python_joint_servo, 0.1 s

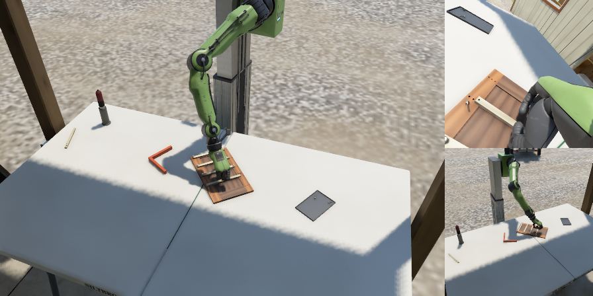R joints -49 59 67 -2 91, 156 -630 35, -3 3 -100, 77 -63 -4, 8, tips 17 31 106, 18 63 108, 7 44 74, -10 40 66. Torso joints 820. Base. Camera 708 -1655 1197, -36 67 -65, 88 47 -1
arm.servo_j([-0.850, 1.037, 1.171, -0.029, 1.591])
arm.gripper.move(0.008)
arm.move_thumb(0.017, 0.031, 0.106)
arm.move_index(0.018, 0.063, 0.108)
arm.move_middle(0.007, 0.044, 0.074)
arm.move_ring(-0.010, 0.040, 0.066)
torso.move(0.820)
base.move(0.000, 0.000, 0.000)

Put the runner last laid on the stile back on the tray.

arm.servo_j([-0.811, 1.002, 1.135, -0.013, 1.545])
arm.move_middle(0.007, 0.044, 0.073)
arm.move_ring(-0.010, 0.040, 0.065)
